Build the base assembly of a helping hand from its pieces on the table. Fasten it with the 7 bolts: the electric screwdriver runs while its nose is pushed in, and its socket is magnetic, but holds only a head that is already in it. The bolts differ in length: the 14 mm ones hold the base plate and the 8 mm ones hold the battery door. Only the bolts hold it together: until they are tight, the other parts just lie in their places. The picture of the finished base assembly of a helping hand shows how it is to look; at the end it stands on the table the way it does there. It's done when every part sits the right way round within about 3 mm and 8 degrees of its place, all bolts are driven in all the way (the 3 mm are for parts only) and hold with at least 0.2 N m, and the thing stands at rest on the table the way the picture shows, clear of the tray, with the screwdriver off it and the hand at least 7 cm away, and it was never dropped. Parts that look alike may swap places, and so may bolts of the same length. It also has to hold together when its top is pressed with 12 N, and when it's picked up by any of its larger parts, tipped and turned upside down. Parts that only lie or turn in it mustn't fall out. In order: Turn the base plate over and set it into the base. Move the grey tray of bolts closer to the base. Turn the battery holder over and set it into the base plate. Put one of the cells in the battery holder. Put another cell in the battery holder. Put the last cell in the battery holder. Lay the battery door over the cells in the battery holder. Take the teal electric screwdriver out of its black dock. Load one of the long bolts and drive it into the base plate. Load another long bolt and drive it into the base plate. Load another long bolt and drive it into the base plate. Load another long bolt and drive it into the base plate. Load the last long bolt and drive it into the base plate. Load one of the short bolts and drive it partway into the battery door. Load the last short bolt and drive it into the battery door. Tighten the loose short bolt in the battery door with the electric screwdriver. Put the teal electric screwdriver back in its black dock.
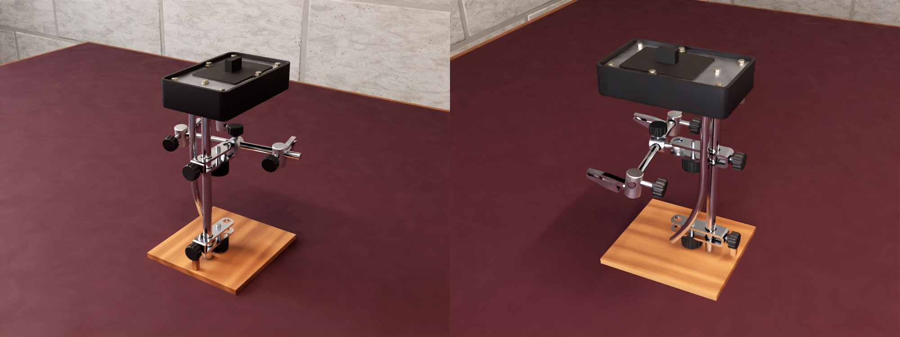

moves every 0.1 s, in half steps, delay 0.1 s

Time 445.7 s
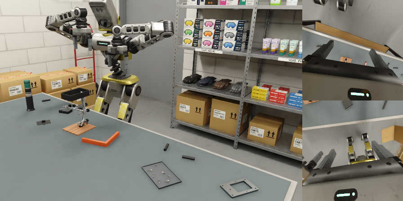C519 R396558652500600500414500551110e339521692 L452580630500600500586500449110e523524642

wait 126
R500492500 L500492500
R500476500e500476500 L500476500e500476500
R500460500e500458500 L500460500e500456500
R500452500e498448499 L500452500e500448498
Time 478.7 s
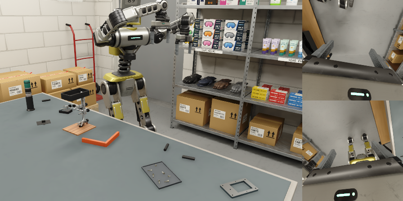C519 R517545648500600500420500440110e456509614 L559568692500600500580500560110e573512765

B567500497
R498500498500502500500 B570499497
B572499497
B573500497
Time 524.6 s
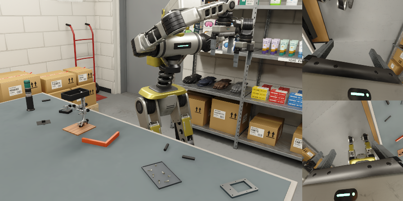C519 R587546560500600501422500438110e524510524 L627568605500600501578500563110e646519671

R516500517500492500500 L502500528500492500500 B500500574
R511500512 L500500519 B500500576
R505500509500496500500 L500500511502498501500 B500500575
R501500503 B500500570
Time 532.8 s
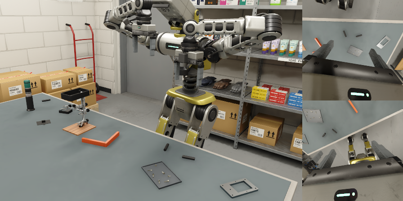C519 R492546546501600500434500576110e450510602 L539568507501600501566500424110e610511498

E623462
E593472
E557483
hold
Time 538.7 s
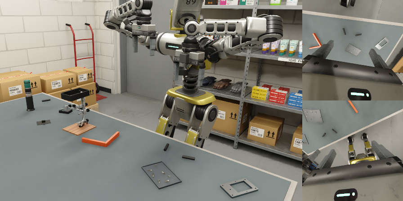C519 R492546547501600500434500576110e450510602 L538568503498600501574502433110e611512498

L504508422504432512500e528526505
L511516406504420514500
L521524395506410514500e530538505
L533536387510402512500
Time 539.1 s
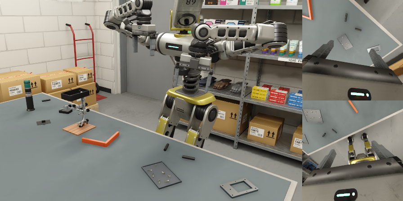C519 R492546547501600500434500576110e450511602 L540570486488599501597512480110e617518498

L546550383512396510500e526550503
L556568386514394506500
L563582392514394504500e516558500
L569596404514394500500
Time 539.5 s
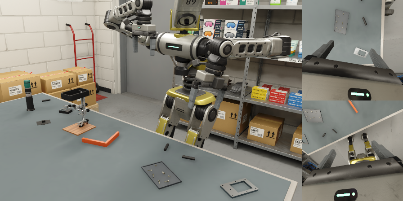C519 R492546546501600500434500576110e450511602 L550582462482598499583516554110e622529499

L573604418516398496500e506562498
Re498496500 L572610434514406494500
L568612450512414490500e496558496
Re498494500 L559606462510422488500
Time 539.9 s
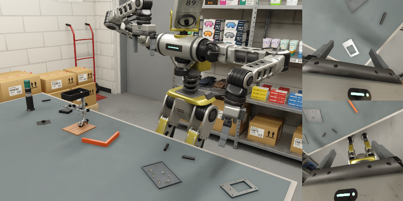C519 R492545546501600500434500576110e451511602 L565604446485599498527506596110e624542498

L559608468510420486500e484554494
L559606472508424484500
L544594489506446486500e482546495
L528554491502464488500
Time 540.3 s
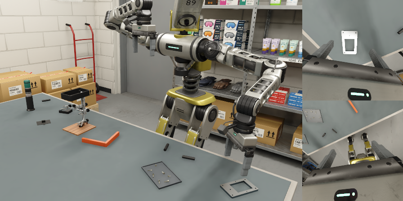C519 R492546546501600500434500576110e451511602 L576625440494600500478499598110e621553497

L520540499502476490500e488514496
L512526498500486494500
L506508496
L502502502
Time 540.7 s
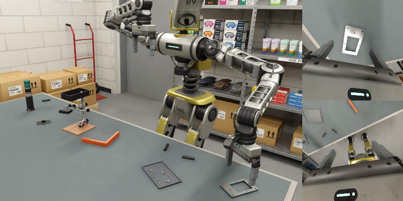C519 R492546546501600500435500576110e450511602 L579632439500600500463500593110e618556496

hold
hold
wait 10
L500498500
L500494500
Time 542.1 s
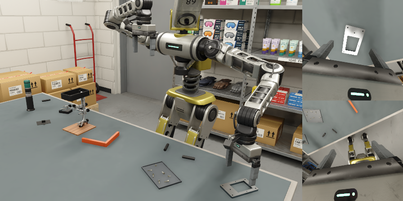C519 R492546546501600500434500576110e450510602 L579632440500600500463500593110e619556497

L500492500500500500460
L500492500500500500460
L500494500500500500460
L500502500500500500460
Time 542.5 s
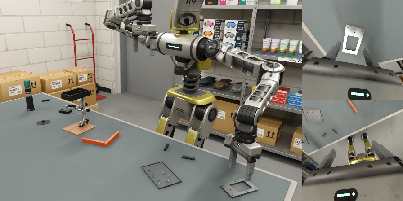C519 R492546546501600500434500576110e450510602 L580631440500600500463500593056e619555497

L500512500500500500470
L502524500
L500532500
L500534500
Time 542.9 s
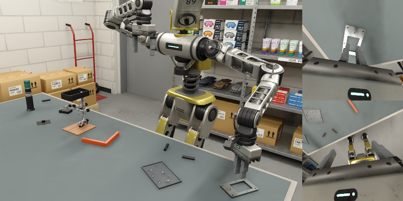C519 R492546546501600500434500576110e450510602 L580634440500600500463500593019e618556497

L500528500
L500518500
L500510500
hold
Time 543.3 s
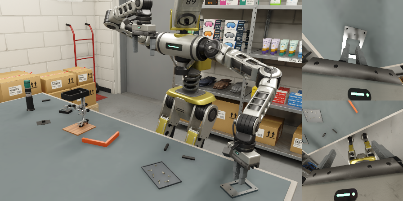C519 R492546546501600500434500576110e450510602 L580639440500600500463500593019e617560496

L500502500
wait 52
L500498500
L500492500500500500491
L490486504
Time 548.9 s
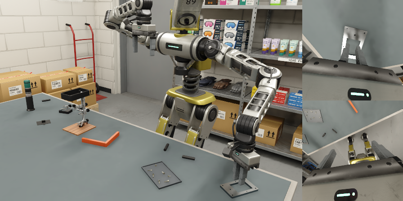C519 R492546546501600500434500576110e450510602 L580639440500600500463500593019e617560496

L476480509500498500500
L455476517
L435476524500498500500
L417478531500496500500
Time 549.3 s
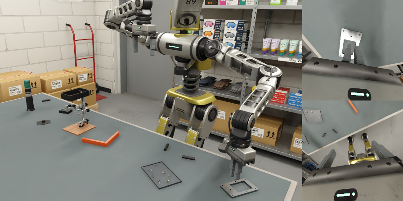C519 R492546546501600500434500576110e450510602 L575635442500600500462500593010e617559496

L407480533500496500500
L405482535500496500500
L405482535502496500500
L405480535502496500500
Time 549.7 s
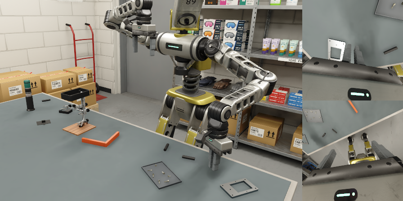C519 R492546546501600500434500576110e450510602 L556631448500600499460501592010e610564494

L405480535500496500500
L407482535500496500500
L407482533500496500500
L413482529500496500500
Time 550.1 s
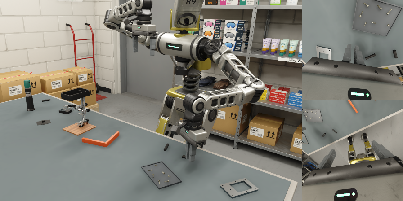C519 R492546546500600500434500576110e450510602 L536627456500600500457500590010e598571492

L421484528
L441488522500498502500
L462492515
L480496505500498500500
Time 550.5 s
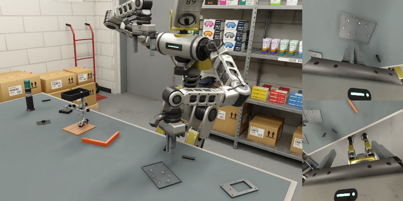C519 R492546546501600500434500576110e450510602 L519623462500600500455500589010e585574491

hold
hold
hold
hold
hold
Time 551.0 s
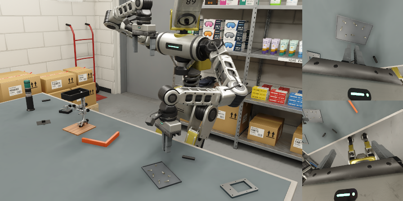C519 R492546546501600500434500576110e450510602 L517623462500600500454500589010e583574491

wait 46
L502504498500502500500
L504512494500504498500
L510524488502508496500
L512532484502512494500
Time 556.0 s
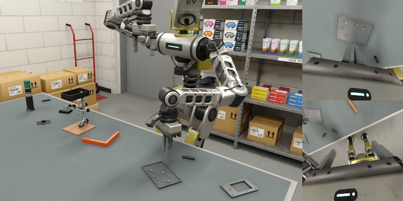C519 R492545547501600500434500576110e450510602 L518624462501600500456500590010e583574491

L517540481502514494500
L519542481502516494500
L517544483502514494500
L512540486502510494500
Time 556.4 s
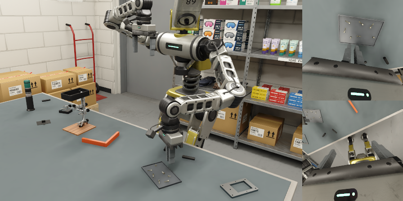C519 R492546546501600500434500576110e450510602 L521633458506600502466500594010e581575491

L506534490502506496500
L504528494
L502520498
L500512500
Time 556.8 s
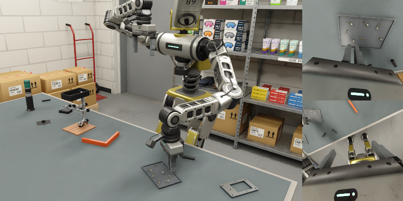C519 R492546546501600500434500576110e450510602 L523640456508600503469500595010e579577492

L500504500
hold
hold
L500500500
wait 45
L500504500
L500508500
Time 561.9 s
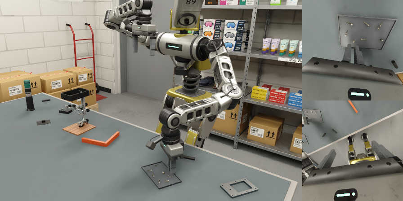C519 R492546546501600500434500576110e450510602 L523641456508600503469500595010e579577492

L500510500500498500500
L500510500
L500512500
L498512500
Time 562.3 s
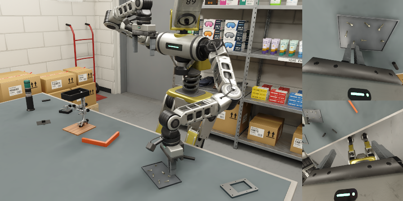C519 R492546546501600500434500576110e450510602 L523643456508600503469500595010e578578492

L498510500
L500508500
L500510500
L500510500
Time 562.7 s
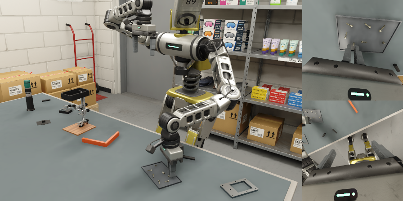C519 R492546546501600500434500576110e450510602 L522645456508600503469500595010e578579493

L500510500
L500508500
L500500500
hold
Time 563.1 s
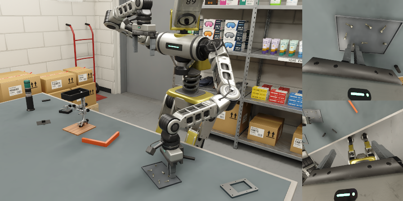C519 R492545547501600500434500576110e450510602 L522646456508600503469500595010e577579493

hold
hold
hold
hold
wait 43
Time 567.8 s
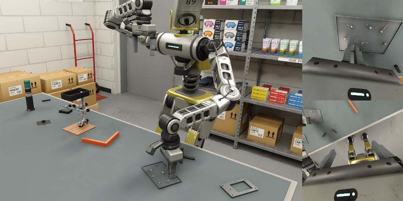C519 R492546546501600500434500576110e450510602 L522646456508600503469500595010e577579493

L500500500500500500489
hold
hold
hold
hold
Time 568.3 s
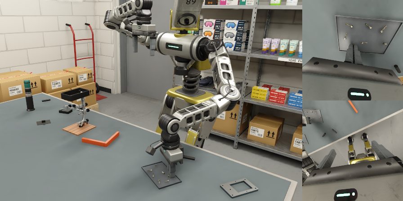C519 R492546546501600500434500576110e450510602 L522646456508600503469500595002e577579493

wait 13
L500498500
L502494500
L508488500
L520484499
L538480497500498502500
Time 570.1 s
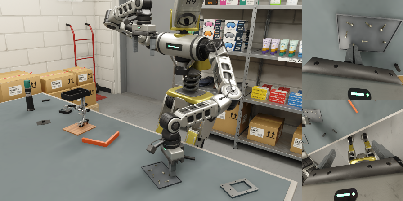C519 R492546546501600500434500576110e450510602 L523644456508600503469500595002e578578493

L562480494
L582482491500496502500
L592486493498496504500
L596486493
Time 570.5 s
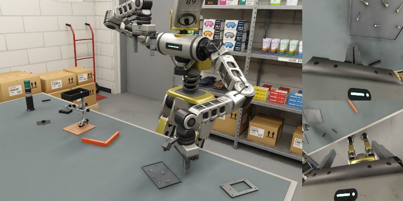C519 R492546546501600500434500576110e450510602 L538640454506600502466500594002e591575492

L598486493500498504500
L600486493500496504500
L600486491500496504500
L598486491500498504500
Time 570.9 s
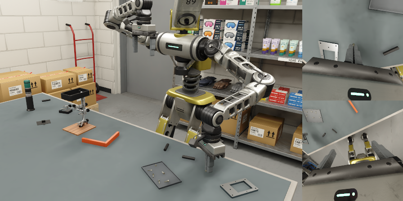C519 R492546546501600500434500576110e450510602 L559637453503600501465500593002e610566494

L596486489500498504500
L590490491498496502500
L578498492498496502500
L560508496
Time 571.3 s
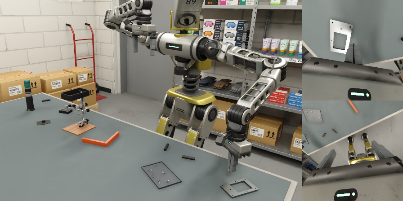C519 R492546546501600500434500576110e450510602 L578635451501600500463500593002e622550498

L538520497
L518524499
L506520500
L502514500
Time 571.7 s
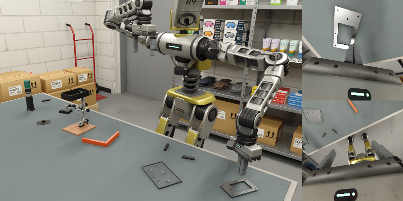C519 R492546546501600500435500576110e450510602 L585639450500600500462500593002e624546499

hold
hold
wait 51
L500502500
L500506500
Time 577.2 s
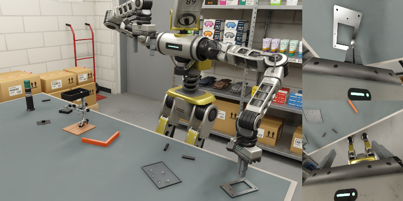C519 R492546546501600500434500576110e450510602 L585640450501600500462500593002e623547499

L500514500500500502500
L500516498
L500514498
L500508500
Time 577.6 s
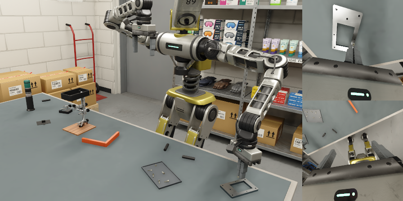C519 R492546546501600500434500576110e450510602 L585642450500600500462500593002e623549498

L500504500
hold
L500500500
hold
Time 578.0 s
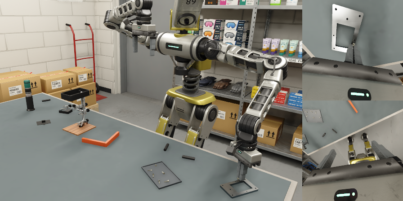C519 R492546546501600500434500576110e450510602 L585643450500600500462500593002e623550498

hold
L500502500
L500504500
L500508500
L500508500
L500508500
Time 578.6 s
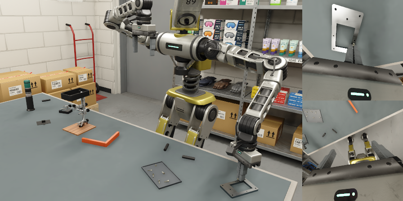C519 R492546546501600500434500576110e450510602 L585644450500600500462500593002e623551498

L500508500
L500506500
L500500500
hold
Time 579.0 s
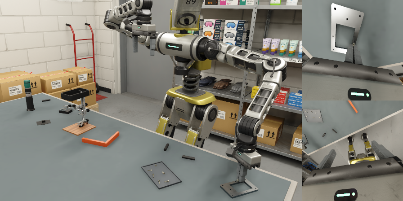C519 R492545547501600500434500576110e450510602 L585645450500600500462500593002e622552498

hold
hold
hold
hold
hold
hold
hold
L500502500
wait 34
L500498500
L498494498
L492492496
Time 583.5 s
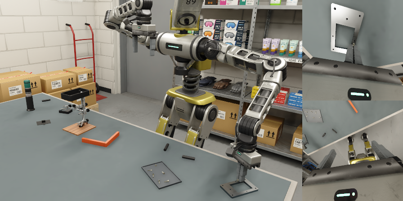C519 R492546546501600500434500576110e450510602 L585645450500600500462500593002e623551498

L486492494
L484496496
L488500494500500498500
hold
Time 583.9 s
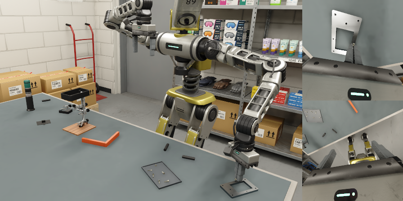C519 R492546546501600500434500576110e450510602 L583644449500600500462500593002e622552498

L498500500
hold
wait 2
L500502500
L500506500
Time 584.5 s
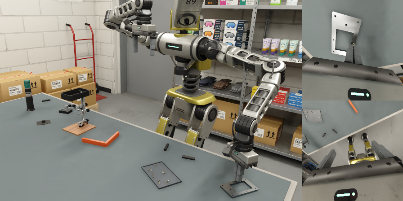C519 R492546546501600500434500576110e450510602 L582644449501600500462500593002e621553498

L500508500
L500508500
L500508500
L500500500
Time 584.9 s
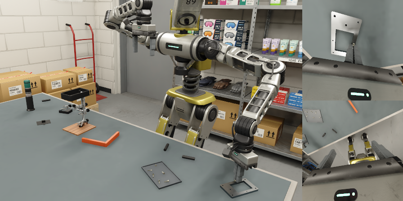C519 R492545547501600500434500576110e450510602 L582645449500600500462500593002e621554498

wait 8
L500502500
hold
hold
hold
L500504500
hold
hold
hold
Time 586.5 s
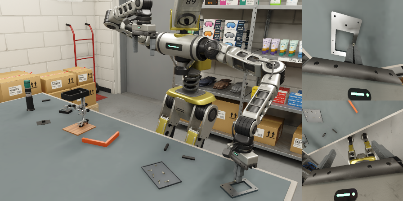C519 R492545547501600500434500576110e450510602 L582645449500600500462500593002e621554498

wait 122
L500502500
L500498500
L494492502
L482484501
L464482503
L446484504502502498500
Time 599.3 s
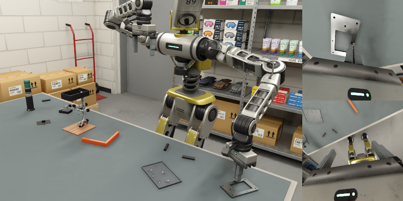C519 R492545546501600500434500576110e450510602 L581643449501600500462500593002e621554498

L430488508
L416490509502502496500
L408492511500502496500
L408494511500504496500
